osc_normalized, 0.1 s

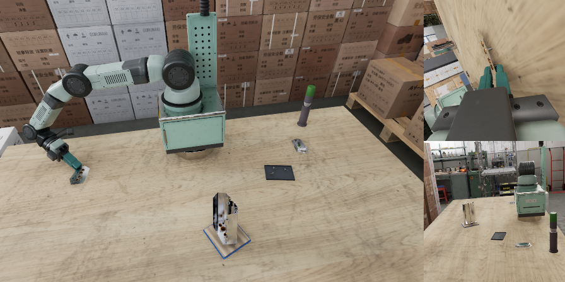R 55 -496 21, 54 65 -53, -34 -41 -85, 11. Camera 904 -67 800, -75 13 -65, 18 98 -1

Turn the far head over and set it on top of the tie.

[0.011, 0.019, -0.004, 0.000, 0.000, 0.000, 0.99]
